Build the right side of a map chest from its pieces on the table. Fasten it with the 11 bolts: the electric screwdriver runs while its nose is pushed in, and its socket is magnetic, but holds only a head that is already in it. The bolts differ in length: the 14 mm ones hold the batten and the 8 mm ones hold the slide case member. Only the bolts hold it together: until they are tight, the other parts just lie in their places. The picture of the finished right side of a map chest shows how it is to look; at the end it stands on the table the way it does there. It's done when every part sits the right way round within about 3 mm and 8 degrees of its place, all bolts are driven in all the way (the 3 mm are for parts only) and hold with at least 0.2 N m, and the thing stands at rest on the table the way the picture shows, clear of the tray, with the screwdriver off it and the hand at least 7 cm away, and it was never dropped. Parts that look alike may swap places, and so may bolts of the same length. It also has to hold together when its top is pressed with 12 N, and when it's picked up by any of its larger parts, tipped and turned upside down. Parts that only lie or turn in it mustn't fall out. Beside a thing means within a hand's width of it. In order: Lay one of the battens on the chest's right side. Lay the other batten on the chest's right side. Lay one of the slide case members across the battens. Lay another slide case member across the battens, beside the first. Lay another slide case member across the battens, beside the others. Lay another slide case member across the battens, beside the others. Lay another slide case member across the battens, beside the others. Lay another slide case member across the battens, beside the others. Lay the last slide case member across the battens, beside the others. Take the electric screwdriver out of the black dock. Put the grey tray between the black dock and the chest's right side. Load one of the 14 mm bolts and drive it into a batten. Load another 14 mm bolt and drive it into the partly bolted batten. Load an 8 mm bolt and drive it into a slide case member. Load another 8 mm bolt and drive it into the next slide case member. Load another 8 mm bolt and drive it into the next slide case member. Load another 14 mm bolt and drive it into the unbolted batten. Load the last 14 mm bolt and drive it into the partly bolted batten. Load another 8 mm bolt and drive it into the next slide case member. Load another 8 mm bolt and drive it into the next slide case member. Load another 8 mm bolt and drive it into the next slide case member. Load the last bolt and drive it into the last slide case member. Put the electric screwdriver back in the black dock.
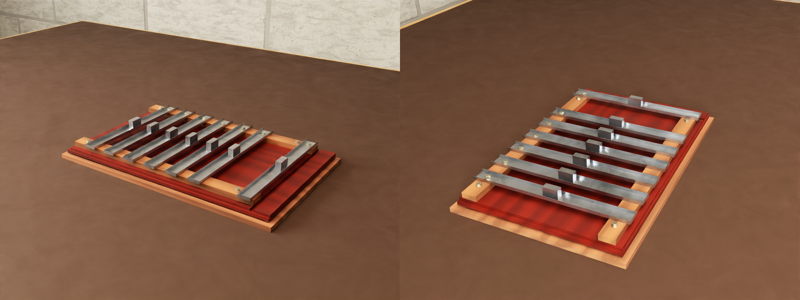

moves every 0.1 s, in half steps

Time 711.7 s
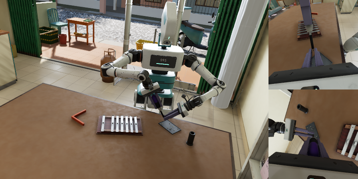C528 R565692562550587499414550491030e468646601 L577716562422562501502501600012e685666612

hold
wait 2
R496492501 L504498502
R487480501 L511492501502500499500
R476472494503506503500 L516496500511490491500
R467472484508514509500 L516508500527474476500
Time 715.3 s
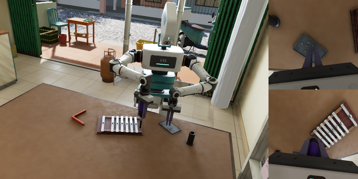C528 R533698537500600500434500575030e482634592 L588729562500600499401501513009e657651588

hold
hold
hold
hold
hold
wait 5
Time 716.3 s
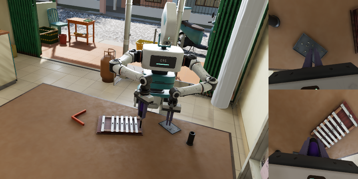C528 R533698537500600500434500575030e482634592 L588729562500600499401501513009e657651588

hold
hold
hold
hold
hold
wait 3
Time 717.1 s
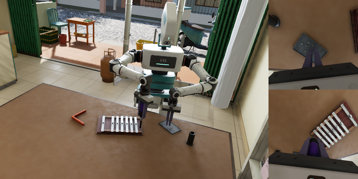C528 R533698537500600500434500575030e482634592 L588729562500600499401501513009e657651588

hold
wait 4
R499502498
R496508495
R495512494
R495514497
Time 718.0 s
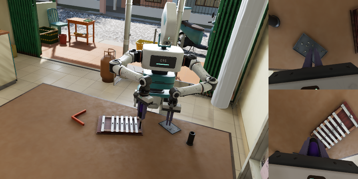C528 R533699536500600500434500575030e482634592 L588729562500600499401501513009e657651588

R497512500
R498510501
R498506501
hold
hold
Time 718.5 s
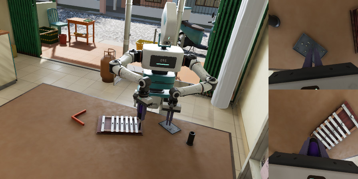C528 R532701536500600500434500575030e482635592 L588729562500600499401501513009e657651588

R500506500
hold
hold
R498504501
R498498501
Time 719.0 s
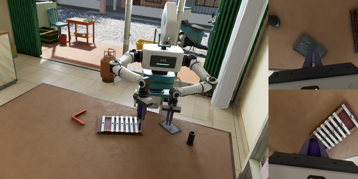C528 R532701536500600500434500575030e482635592 L588729562500600499401501513009e657651588

R497496500
hold
R500500500
R501502502
R501504502
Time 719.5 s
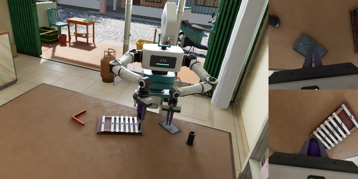C528 R532702536500600500434500575030e482635592 L588729562500600499401501513009e657651588

hold
hold
hold
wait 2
R500500500
R500502500
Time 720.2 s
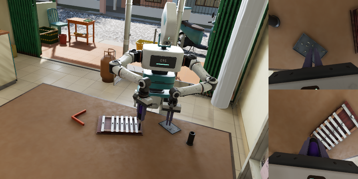C528 R532702536500600500434500575030e482636592 L588729562500600499401501513009e657651588

R501502502
R501502502
R501504502
R498504501
R499504498504500499500
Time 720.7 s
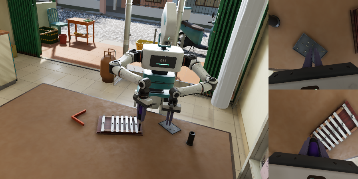C528 R532703536500600500434500575030e482636592 L588729562500600499401501513009e657651588

R498504494510500496500
R502504493510500502500
R511504498504500510500
R514502507495500512500
R510502515488500508500
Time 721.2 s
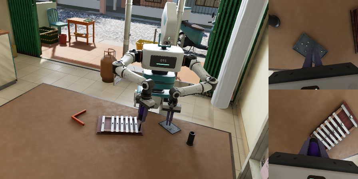C528 R534703535494600501434495575030e487635590 L588729562500600499401500513009e657651588

R500502518486500499500
R489502515490500488500
R484502506497500481500
R486502496506500482500
R491504489513500491500
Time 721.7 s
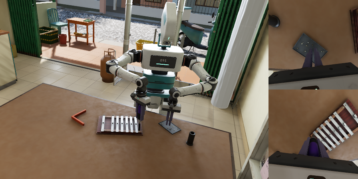C528 R531703537506600497435506575030e476637595 L587729562500600499401501513009e657651588

R501504486517498501500
R509502492509498508500
R510502502498500510500
R508502506494500505500
hold
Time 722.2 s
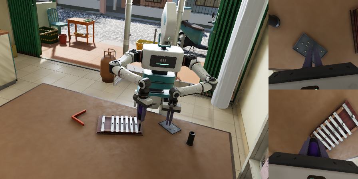C528 R532703536500600499434501575030e482636592 L588729562500600499401501513009e657651588

hold
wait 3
R501502502
R500498500
R500496500
hold
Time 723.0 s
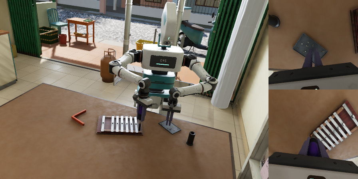C528 R532703536501600500434500575030e482636592 L588729562500600499401501513009e657651588

R498498501501500502500
R500500503
R500502500503500500500
R498504494509500498500
R502504493510500499500
